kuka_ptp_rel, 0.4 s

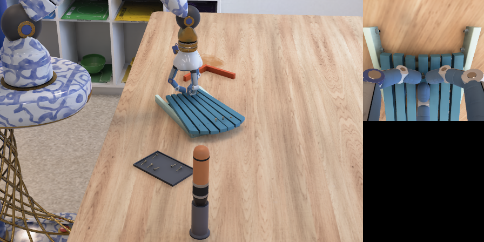R joints -32 47 -14 98 17 37 9, 513 180 46, 0 0 -100, 100 0 0, 9, tips 0 -12 133, 11 6 133, -11 6 133. Torso joints 529. Base. Camera 632 -1567 903, -7 87 -48, 100 8 0

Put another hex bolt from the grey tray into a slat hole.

PTP_REL {A1 -0.23, A2 -1.22, A3 -0.30, A4 0.28, A5 -0.36, A6 0.93, A7 0.25}
GRIP(8.9)
